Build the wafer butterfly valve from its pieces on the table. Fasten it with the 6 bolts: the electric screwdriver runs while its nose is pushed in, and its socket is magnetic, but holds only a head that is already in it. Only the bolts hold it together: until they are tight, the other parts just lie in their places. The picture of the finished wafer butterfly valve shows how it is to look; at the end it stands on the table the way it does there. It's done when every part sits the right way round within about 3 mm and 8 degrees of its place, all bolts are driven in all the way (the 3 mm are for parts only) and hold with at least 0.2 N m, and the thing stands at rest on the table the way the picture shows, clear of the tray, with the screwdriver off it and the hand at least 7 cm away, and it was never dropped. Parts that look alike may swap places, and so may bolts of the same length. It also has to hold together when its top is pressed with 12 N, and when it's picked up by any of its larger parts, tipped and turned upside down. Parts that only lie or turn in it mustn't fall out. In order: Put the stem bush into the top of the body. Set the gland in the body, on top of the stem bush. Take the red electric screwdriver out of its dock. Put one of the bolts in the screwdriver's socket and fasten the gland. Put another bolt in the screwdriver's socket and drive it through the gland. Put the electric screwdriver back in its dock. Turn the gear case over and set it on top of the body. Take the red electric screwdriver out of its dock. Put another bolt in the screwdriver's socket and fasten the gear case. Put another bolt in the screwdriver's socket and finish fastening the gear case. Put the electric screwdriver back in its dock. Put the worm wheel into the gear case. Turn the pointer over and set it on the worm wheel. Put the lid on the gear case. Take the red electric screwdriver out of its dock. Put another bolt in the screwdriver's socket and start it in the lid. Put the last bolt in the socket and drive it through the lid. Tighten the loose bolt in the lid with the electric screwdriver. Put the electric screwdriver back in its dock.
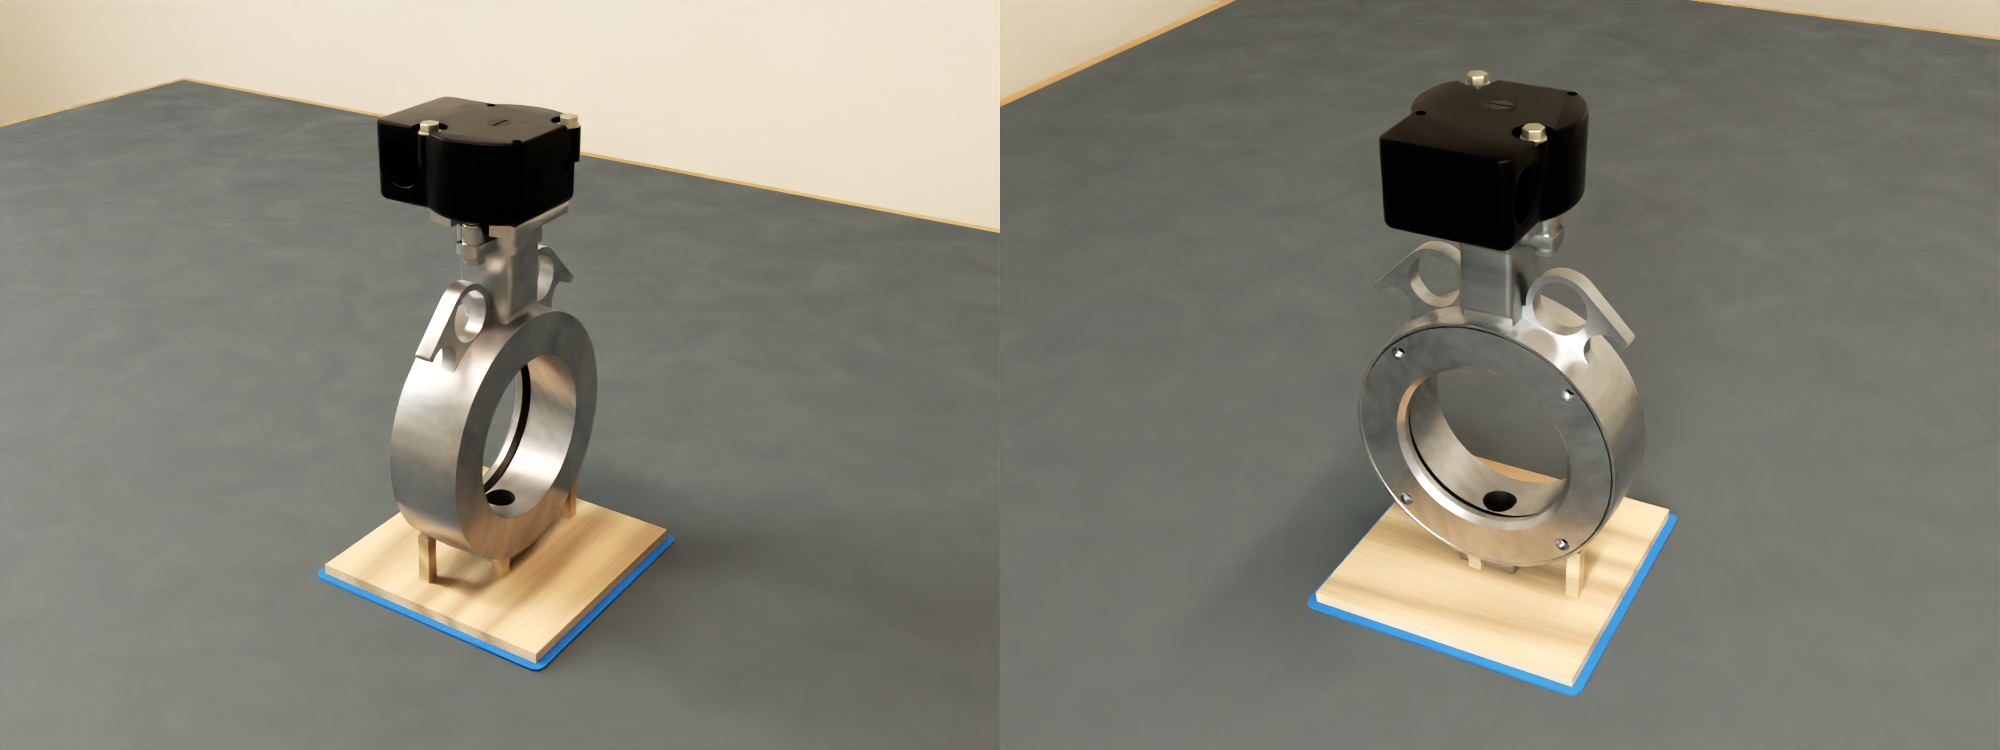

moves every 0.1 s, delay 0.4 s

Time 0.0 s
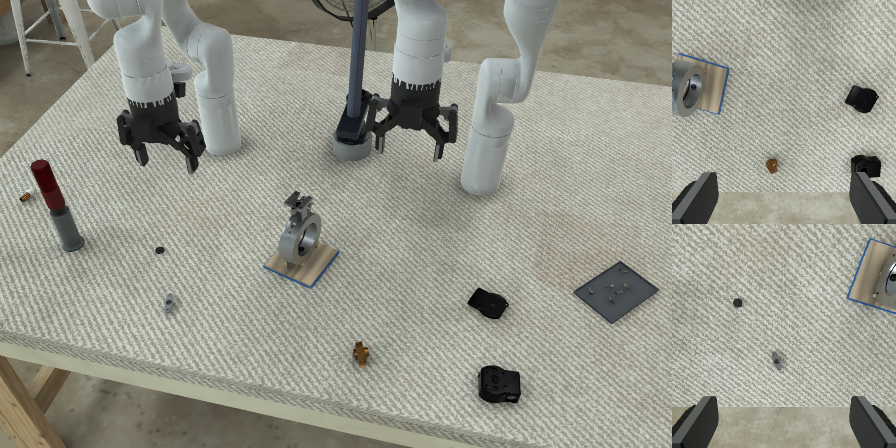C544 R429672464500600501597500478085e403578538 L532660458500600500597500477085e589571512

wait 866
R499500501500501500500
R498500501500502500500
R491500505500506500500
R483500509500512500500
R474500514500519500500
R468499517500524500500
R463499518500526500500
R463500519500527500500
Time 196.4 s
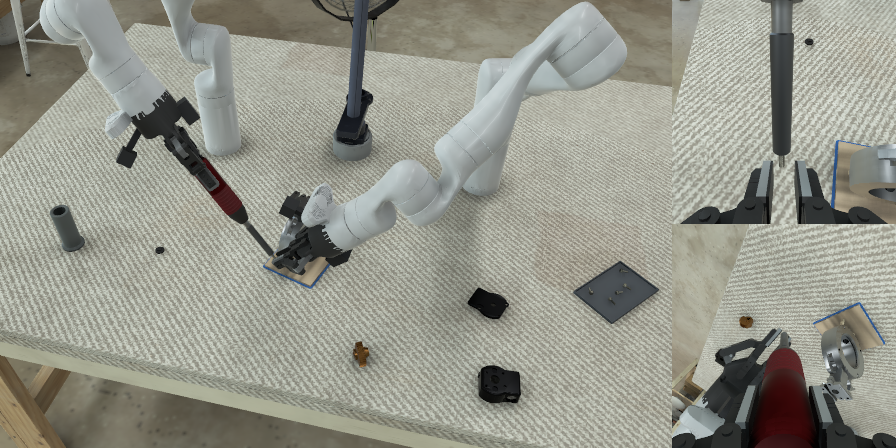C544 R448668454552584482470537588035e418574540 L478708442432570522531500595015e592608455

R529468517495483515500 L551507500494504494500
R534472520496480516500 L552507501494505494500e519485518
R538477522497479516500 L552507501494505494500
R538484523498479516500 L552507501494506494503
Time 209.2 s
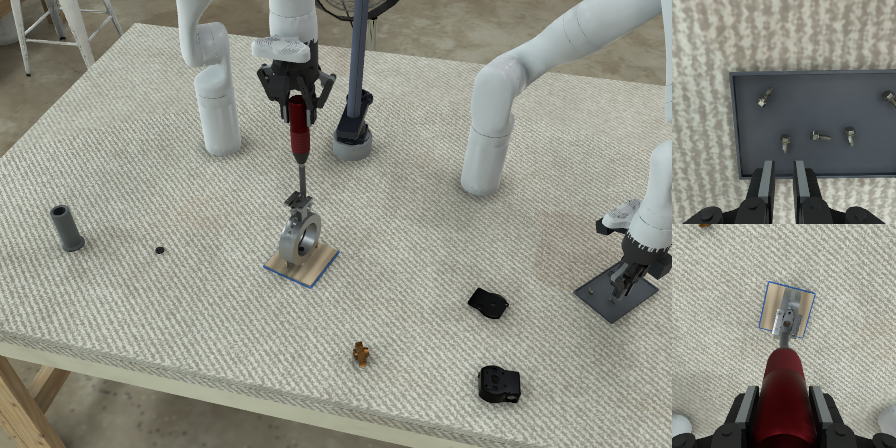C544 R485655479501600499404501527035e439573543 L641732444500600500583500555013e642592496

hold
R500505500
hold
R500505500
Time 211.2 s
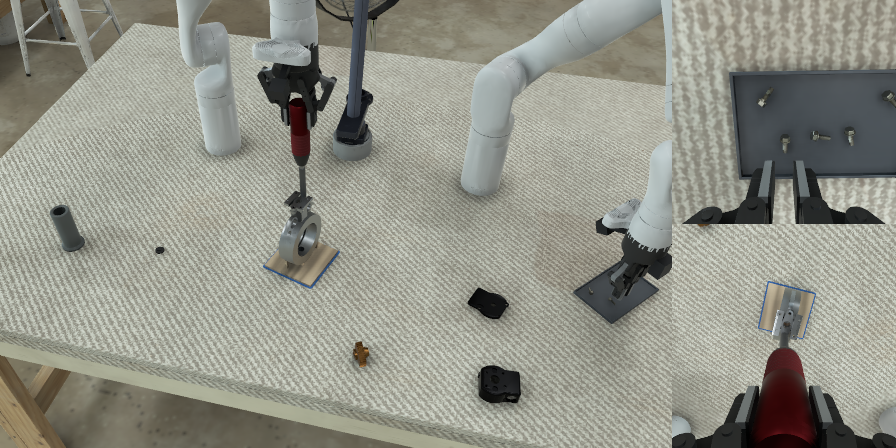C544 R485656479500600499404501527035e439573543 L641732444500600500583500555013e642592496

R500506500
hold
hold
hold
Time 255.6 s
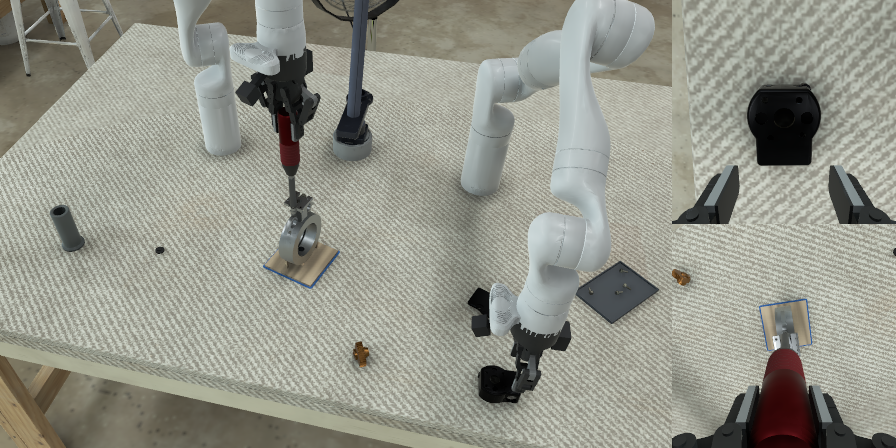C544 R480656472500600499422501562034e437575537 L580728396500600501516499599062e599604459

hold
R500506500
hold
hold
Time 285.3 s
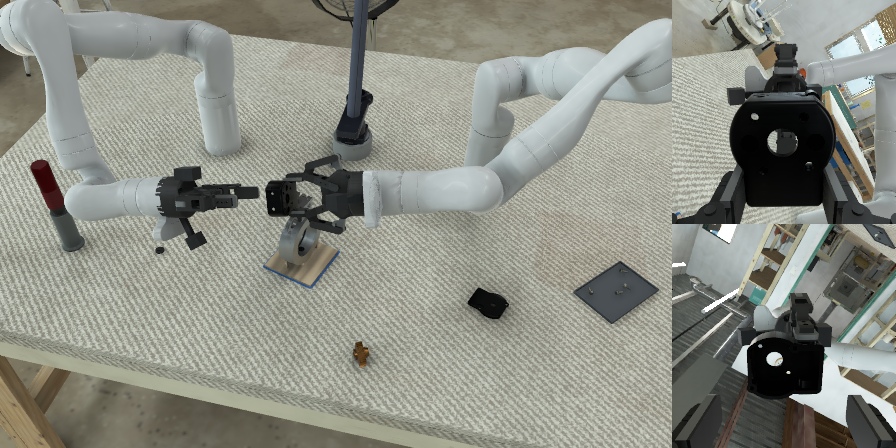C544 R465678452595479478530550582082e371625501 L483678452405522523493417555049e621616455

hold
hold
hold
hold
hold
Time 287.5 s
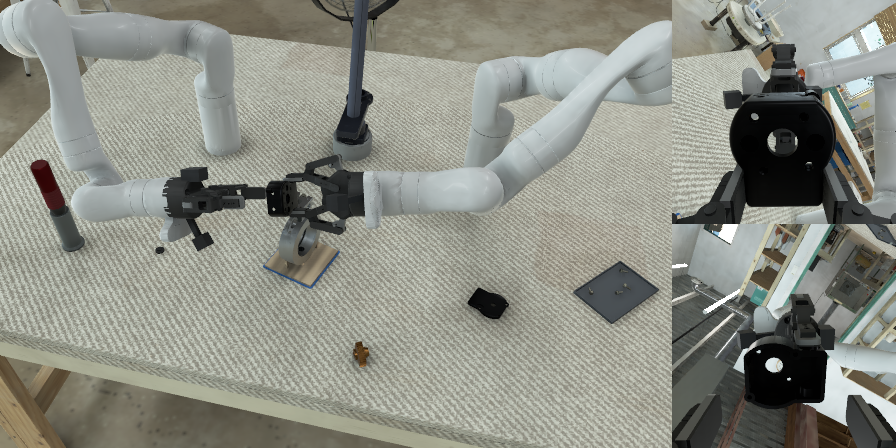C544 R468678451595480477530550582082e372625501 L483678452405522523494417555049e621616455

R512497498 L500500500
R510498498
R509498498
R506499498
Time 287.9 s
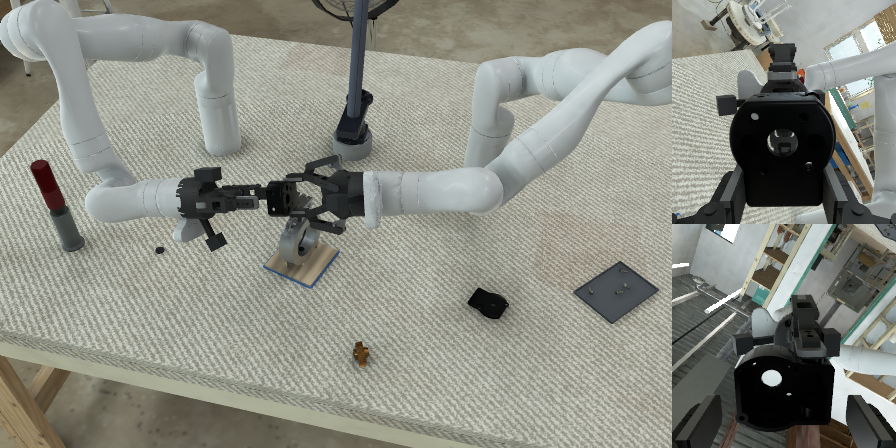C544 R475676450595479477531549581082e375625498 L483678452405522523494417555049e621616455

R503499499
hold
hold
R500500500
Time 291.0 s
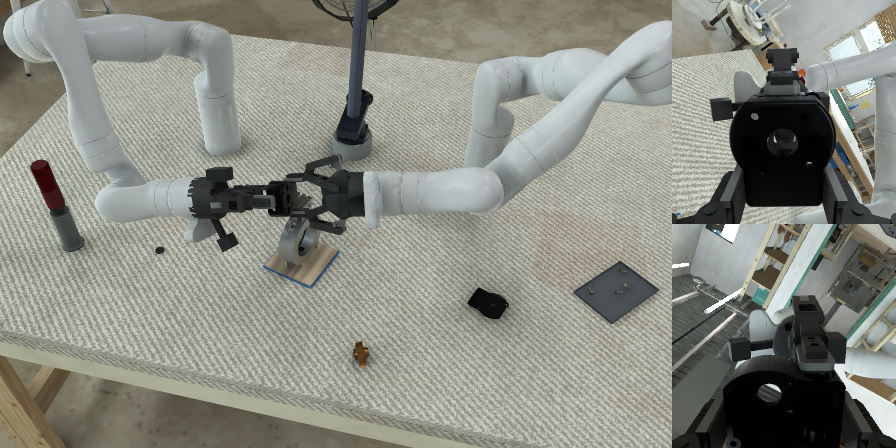C544 R479676449595479476531549581068e377625497 L483678452405522523493417555050e621616455

hold
hold
hold
hold
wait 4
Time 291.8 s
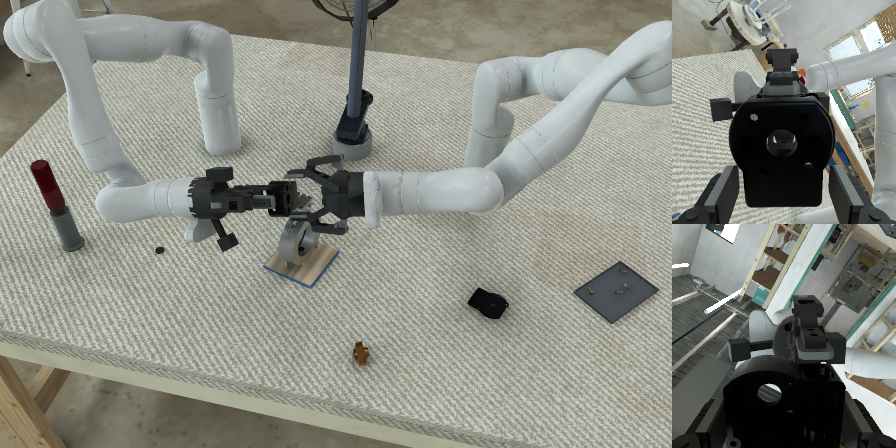C544 R479676449595479476531549581068e377625497 L483678452405522523493417555062e621616455

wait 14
R498500501 L503499499
R494501502 L510498498
R490502503500500501500 L519499497498500499500
R488503504500500503500 L529503498495501497500
R489503506499500507500 L538507498492502495500
R494504508497501513500 L545511499488503493500
R499504510496501519500 L548514500486505492500e510474530
R503504512497500523500 L549516500486506491500
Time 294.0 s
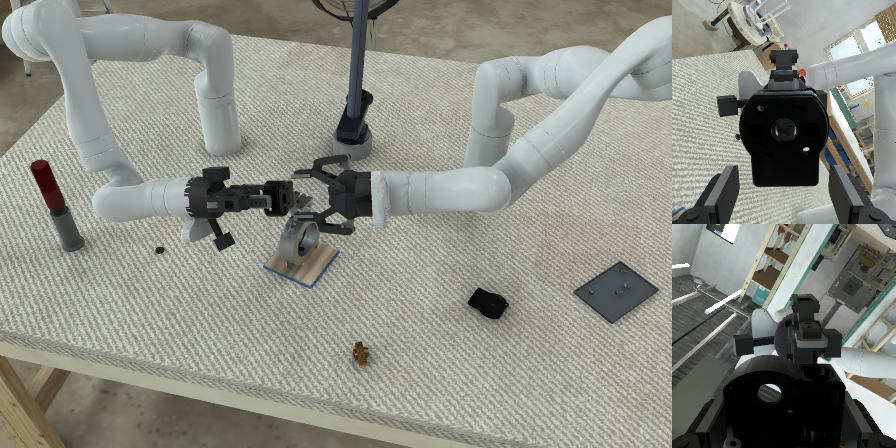C544 R476676450595480476531549581068e376623499 L489677451405524522493418557062e625612460

R504503512497499525500 L549517501486506491500
R505502511496499524500 L547516502486506491500
R505503510496498523500 L546515502487506491460
R505504511497497524500 L547515501487507491460
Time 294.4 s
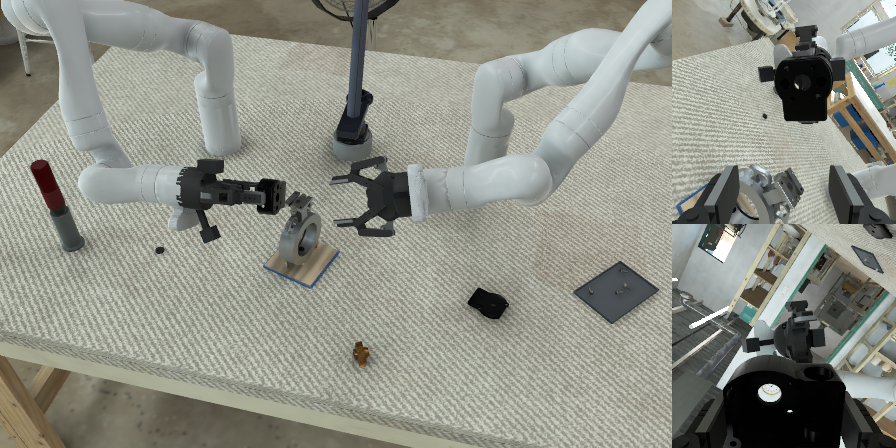C544 R474678454597499475520558579068e381607508 L508682450410537521488430571062e631602472

R505503512497496525500 L549516500487508490460
R505503512497495526500 L550516500487508490500
R504503512497495525500 L550517500487509490466
R504503512498494525500 L551517501488510490500
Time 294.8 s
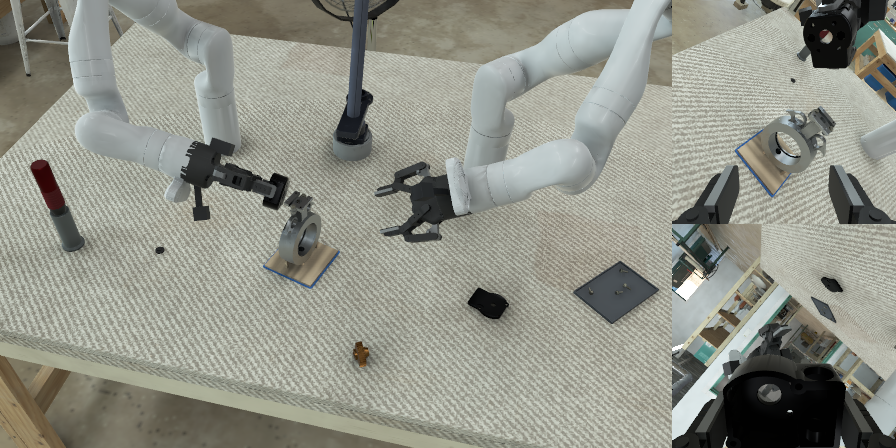C544 R475680458592531477497566575068e397588522 L528688451417552519487448584062e635595483

R504502512498493525500 L551516501488510490500
R504502512499493525500e537487524 L550516500488510490500
R503502511499493524500e538490520 L549516501489510490500
R503502511500492523500e536494514 L550516500490510489500
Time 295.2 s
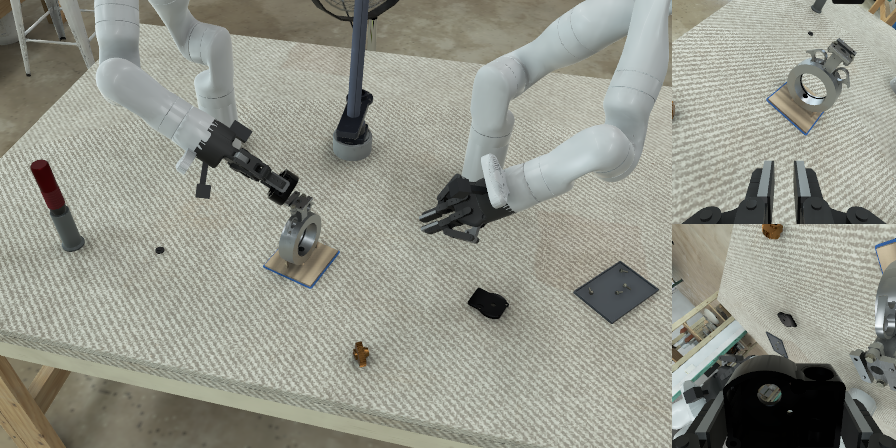C544 R477681464577561481468562571068e414577536 L549695451427566517492467594009e637591492

R504502511501492522500e533497510 L550516500490511489500
R504503511502492522500e532500505 L549516501490511490500
R504503512502491523500e532502501 L549515501491511490500
R504503512503490523500 L550515501491512489500
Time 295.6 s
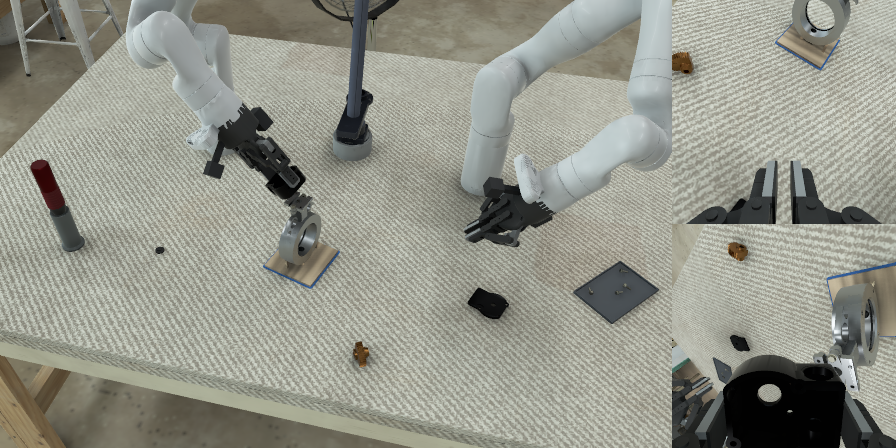C544 R478682469553584486441548565068e428572545 L571702451439578514502484599009e639588499

R504504512504491523500 L551516500491512489500
R503508510504493519500 L552516500492512489500
R502510507503494514500 L550516500493513489500
R501514504502496508500 L548515500494512489500
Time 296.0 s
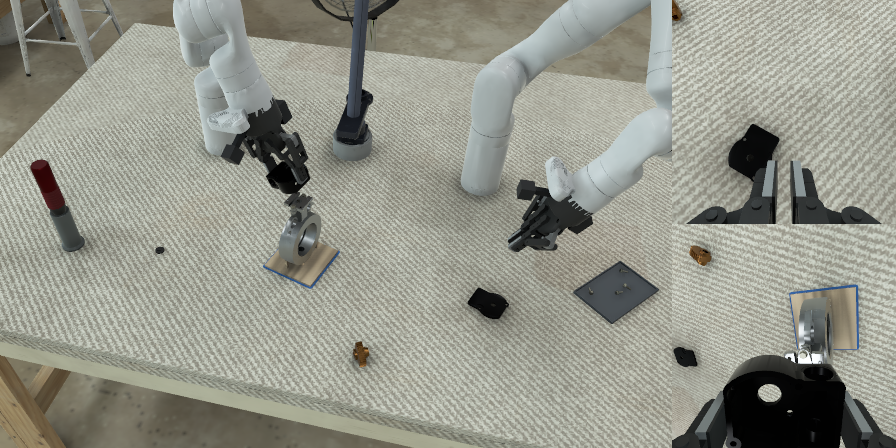C544 R479682473526596493422525557068e441573546 L592708452453588511516497599009e641587504

R501513503501498504500 L546515500494512489500
R500510502 L547514501494512489500
L548515501495513489500
L550516502495513488500
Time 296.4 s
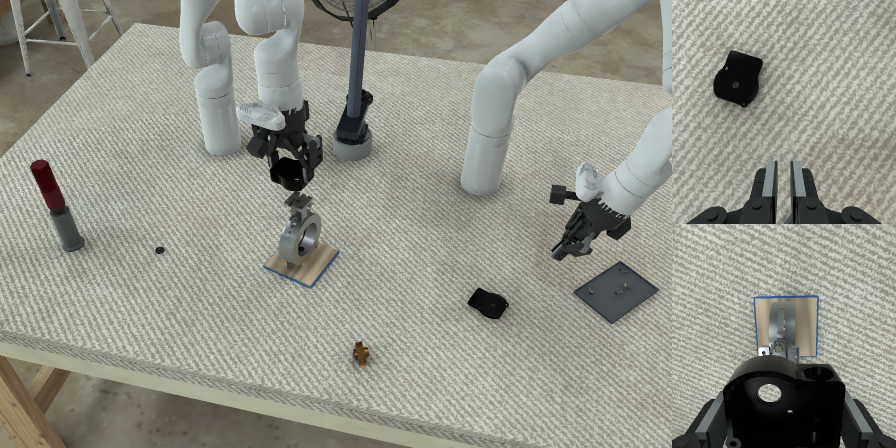C544 R480685477502600498413503550068e449575542 L613715452469595507535504594009e643588507

L549516501496513488500
R500500500 L543517501497511489500
L534518501497509491500
L521517501498506494500
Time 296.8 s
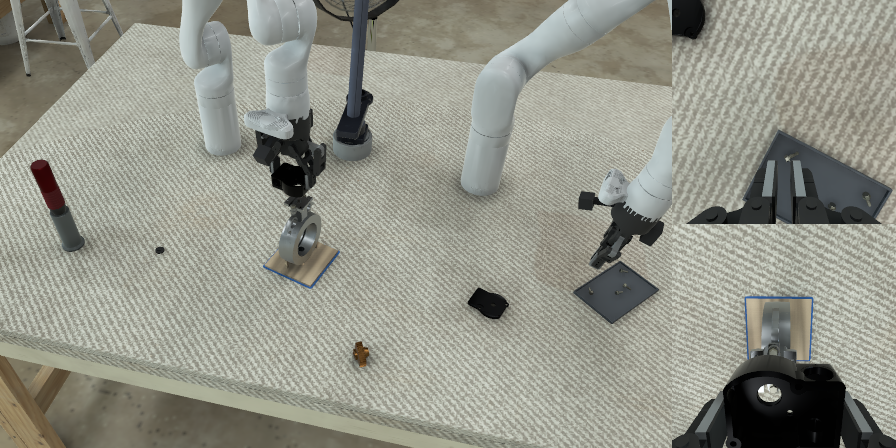C544 R481688477500600499413500549068e450576541 L634721452485599503552505585009e646589509

L510514500499503497500
L503509499
R500500500 L501505499
hold
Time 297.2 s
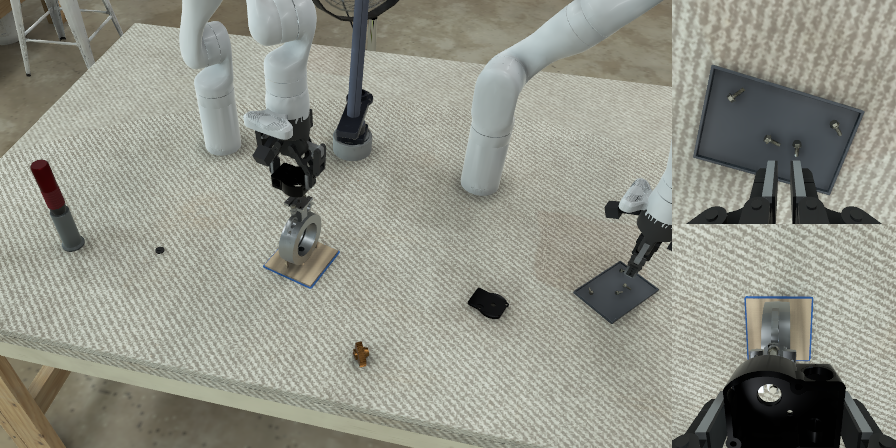C544 R481689477500600499413501549068e450576541 L651729453499600500565501576009e649592507

hold
hold
hold
hold
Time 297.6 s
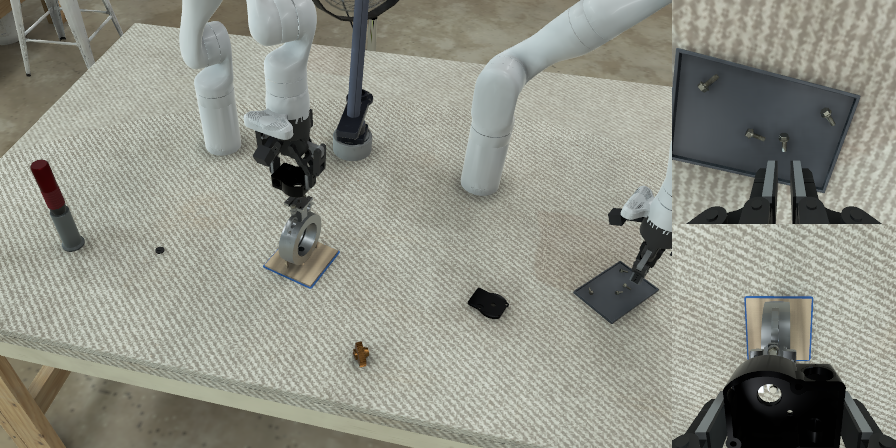C544 R481689477500600499413500549068e450576541 L652732453500600500566500575009e650593506

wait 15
R500501500
R500503500
R500508500
R500512500
R499513500
R499511500
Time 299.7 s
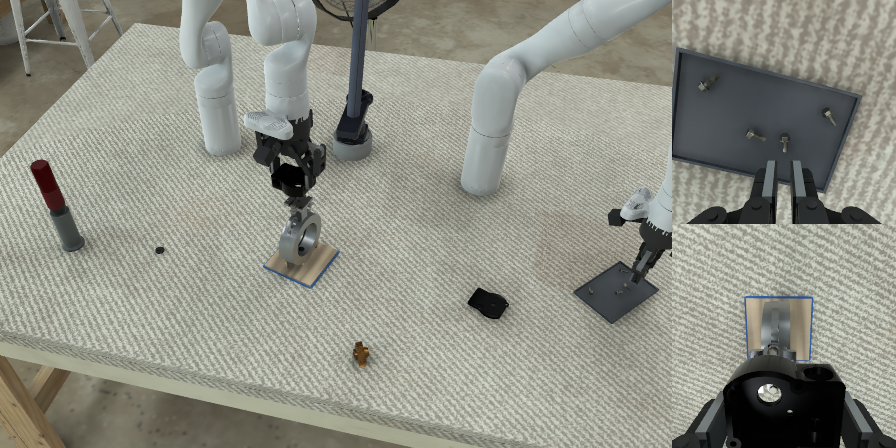C544 R481689477500600499413501549068e450576541 L652732453500600500566500575009e650593506

R499508500
R500504500
R500501500
hold
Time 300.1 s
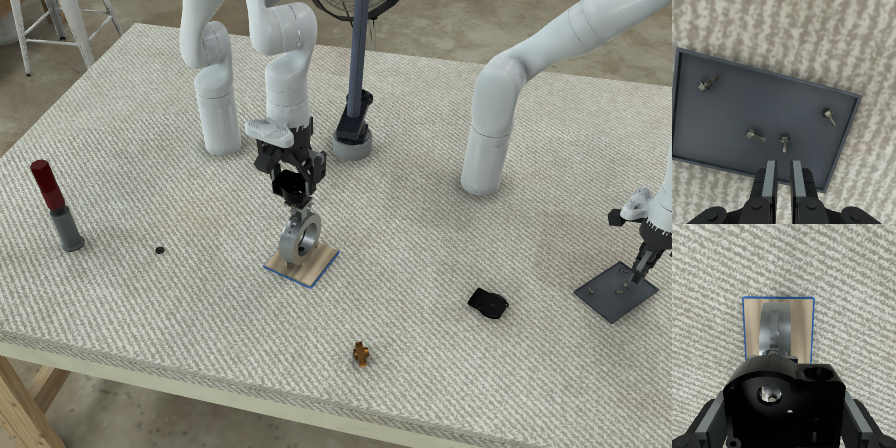C544 R480694477500600499413500549068e451577539 L652732453500600500566500575009e650593506

hold
hold
hold
R500500500
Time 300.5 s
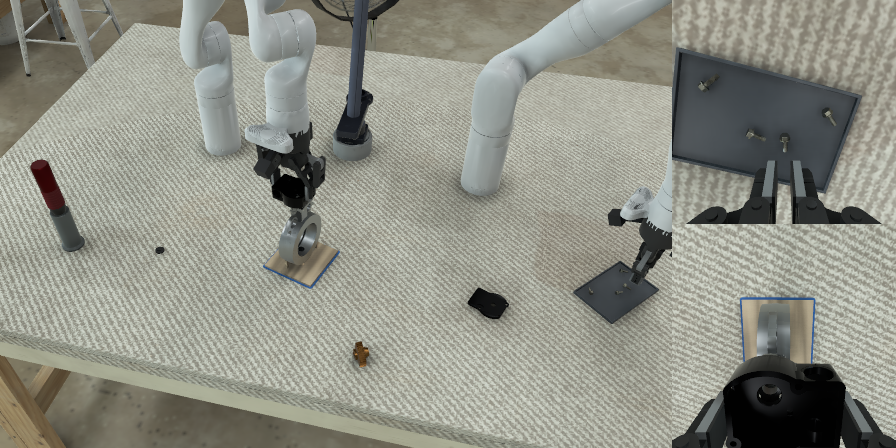C544 R480696477500600499413500549068e451577538 L652732453500600500566500575009e650593506

R501501500
R501503501
R501504501
R500503500
R500503500
R500504500
R500505500
hold
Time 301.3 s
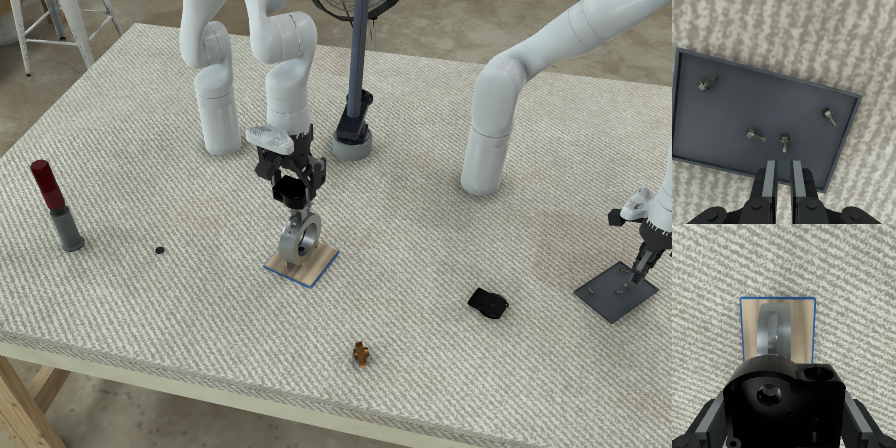C544 R481697477500600499413500549068e452577538 L652732453500600500566500575009e650593506

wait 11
R500504500500500500514
R500502500500500500511
R501501500
hold
R500498500
hold
hold
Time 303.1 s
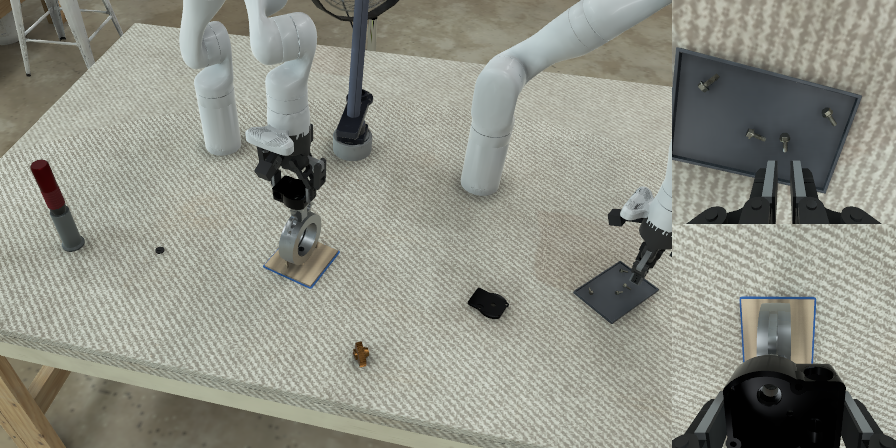C544 R481697477500600499413500549083e452577538 L652732453500600500566500575009e650593506

hold
hold
hold
hold
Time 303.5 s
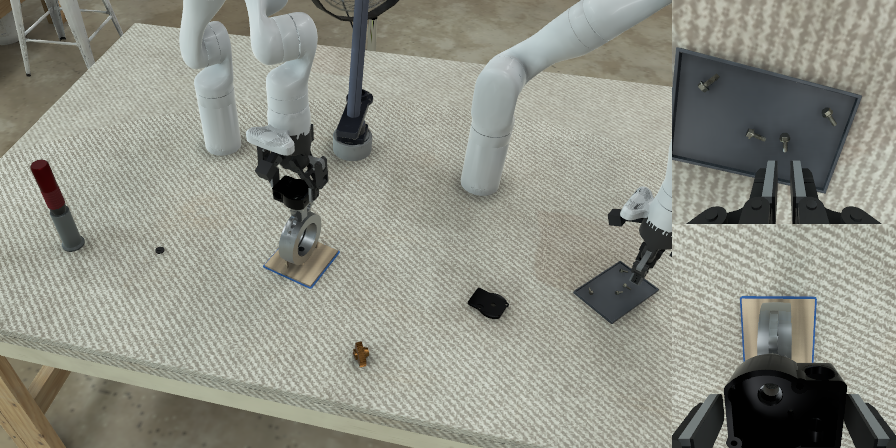C544 R481697477500600499413500549080e452577538 L652732453500600500566500575009e650593506

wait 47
R500498500
R500493500
R500488500
R499483500
R497480500
R488478500500499500500
R477479502501497500500
R465481502500495500500
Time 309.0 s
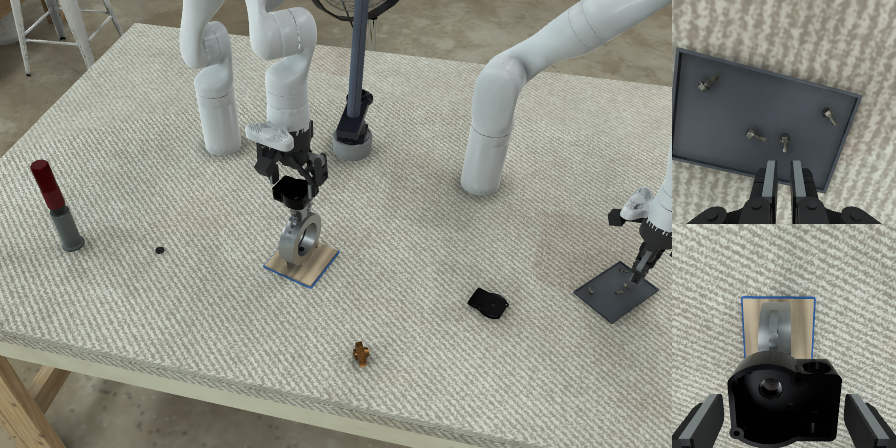C544 R481693477500600499413500549080e450576540 L652732453500600500566500575009e650593506

R457484503500494500500
R452486504501494500500
R451486505501494500471
R453487504500494500500
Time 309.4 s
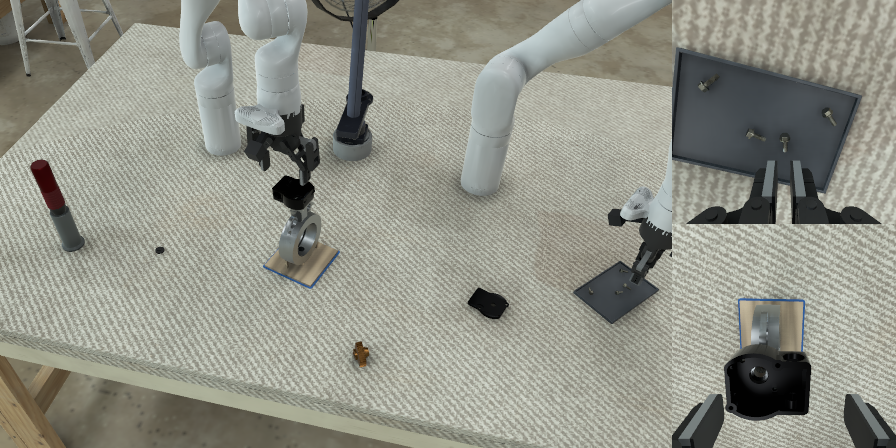C544 R474684478500600499411501546080e444573545 L652732453500600500566500575009e650593506

R455488504500494500500
R454489504500494501500
R450491503500494501500
R449495504501494500500
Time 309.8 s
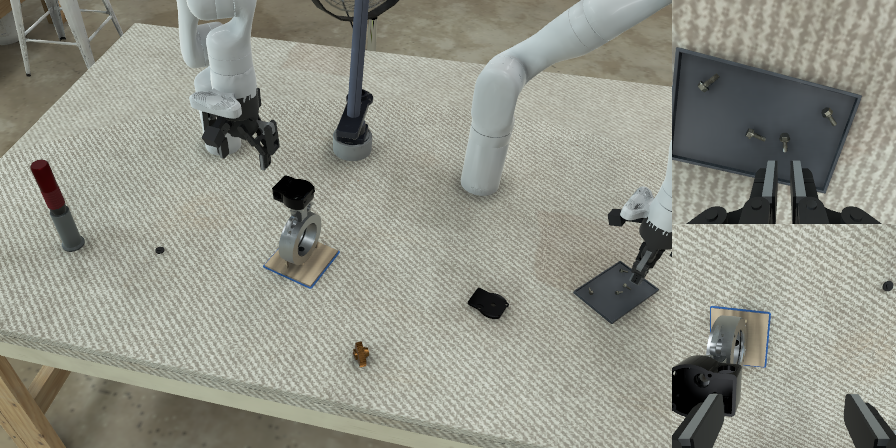C544 R453678479500600499407501538068e436571552 L652732453500600500566500575009e650593506

R448499504501494500500
R448500503500494500500
R449500503500494500500
R450500503500494501500
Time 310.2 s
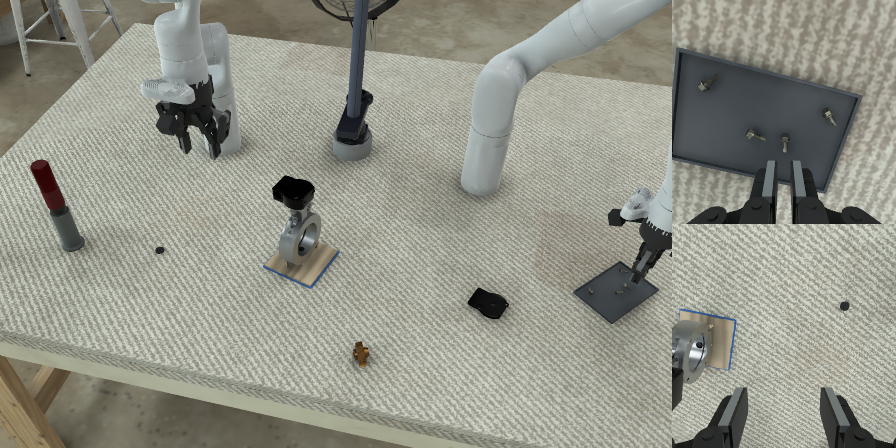C544 R433674481500600499404500529051e431570555 L652732453500600500566500575009e650593506

R453500504500494501500
R451500504500494500500
R449500503500494500500
R447500503500494500500
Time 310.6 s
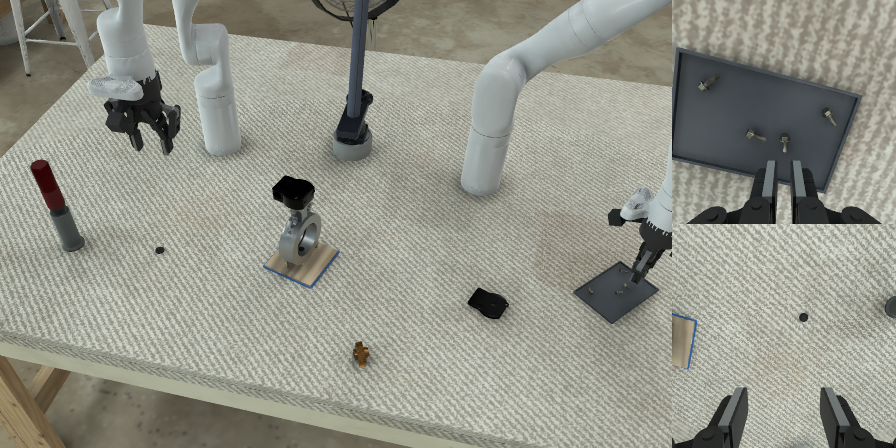C544 R411673482501600499402501520051e427570555 L652732453500600500566500575009e650593506

R448499503500494500500
R448501504500494500500
R449501504500494501500
R454502505500495501500
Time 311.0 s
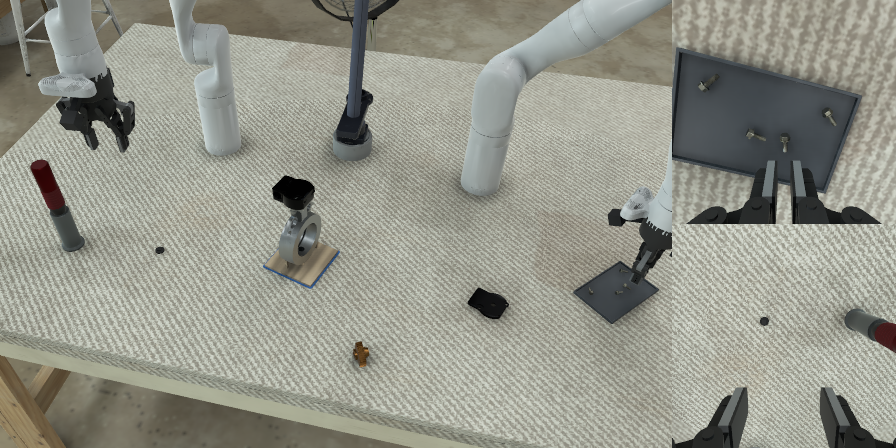C544 R389673483500600499401500510051e423571550 L652732453500600500566500575009e650593506

R462504503500495500500
R473507502
R483509501500498500500
R492507501
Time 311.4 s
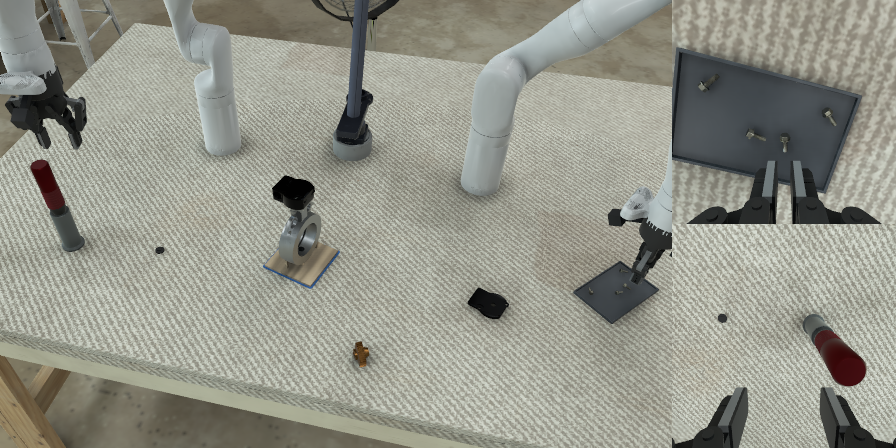C544 R367673485500600500400500501051e415574543 L652732453500600500566500575009e650593506

R497504500
hold
hold
hold
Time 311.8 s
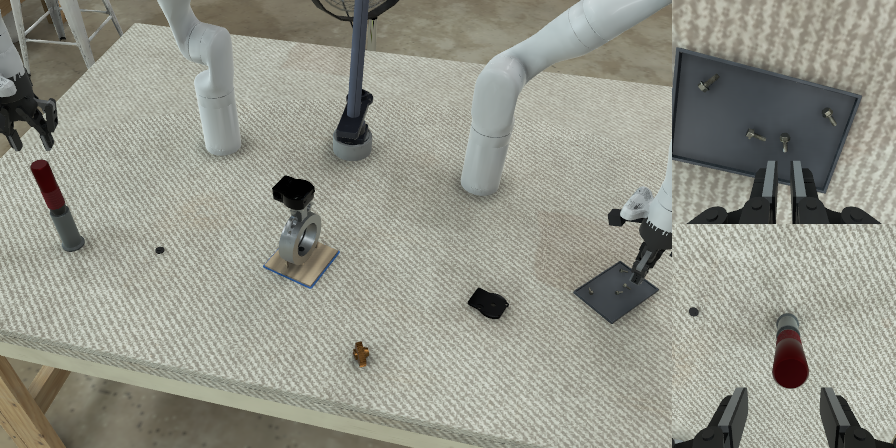C544 R357676486501600500400501497051e410576540 L652732453500600500566500575009e650593506

R501500500
hold
hold
hold
hold
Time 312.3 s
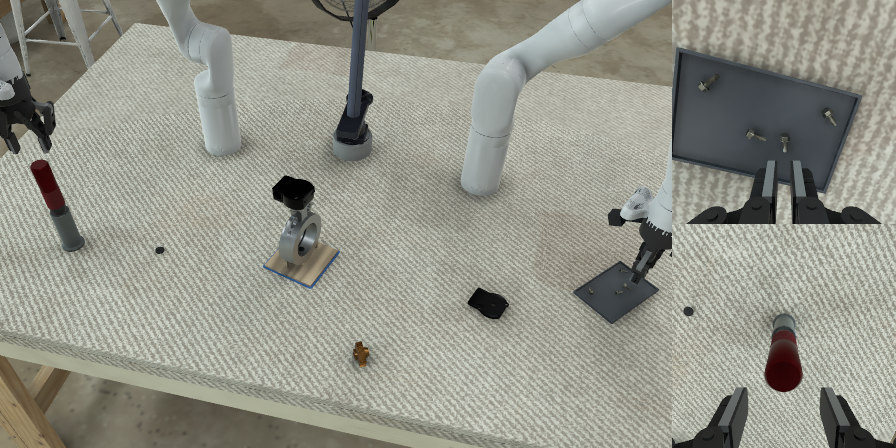C544 R357677486500600500400500497051e410576540 L652732453500600500566500575009e650593506

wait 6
R500502500
R500506500
R500516501
R500525501e500503492
R499530501
R500529500499500501500
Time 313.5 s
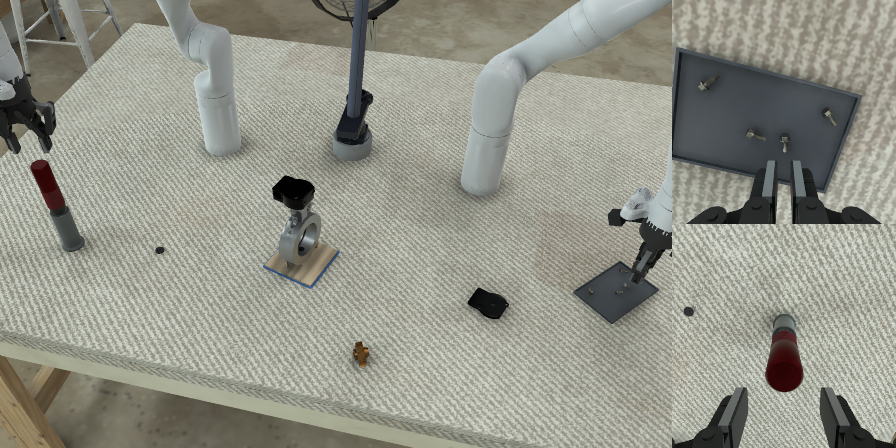C544 R357678486500600499400500497050e410576539 L652732453500600500566500575009e650593506

R500526501
R501522501
R500514500
R500506500
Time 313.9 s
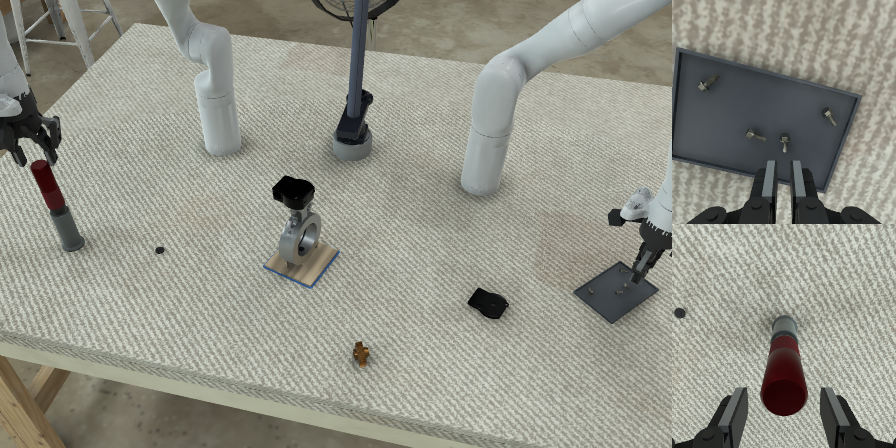C544 R356688486500600500400500497051e409577536 L652732453500600500566500575009e650593506

R500502500
hold
hold
hold
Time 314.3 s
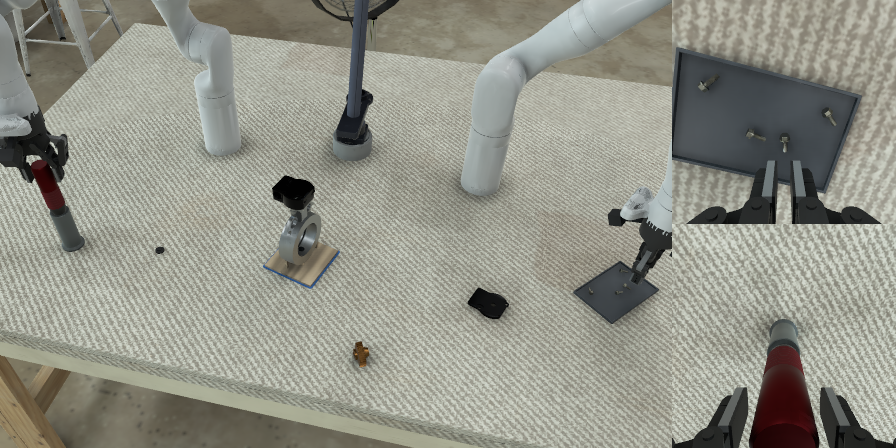C544 R357696486500600499400500497051e408578534 L652732453500600500566500575009e650593506

hold
R500500500500500500486
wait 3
R500500500500500500488
hold
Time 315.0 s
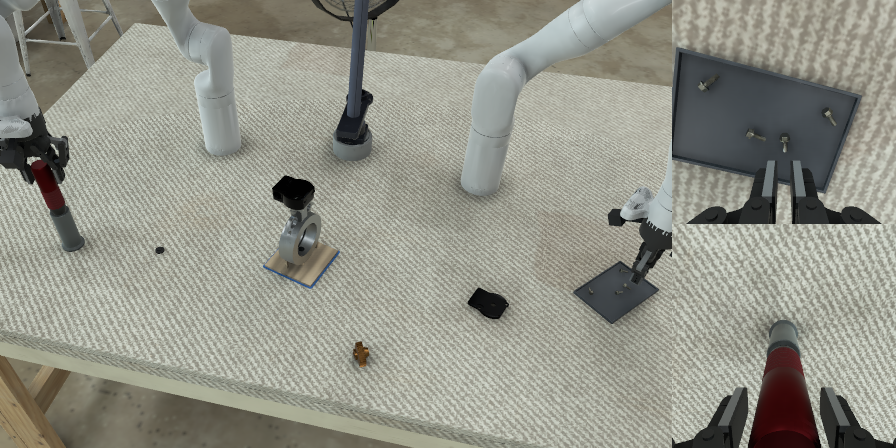C544 R357697486500600499400500497045e408578534 L652732453500600500566500575009e650593506

hold
hold
hold
hold
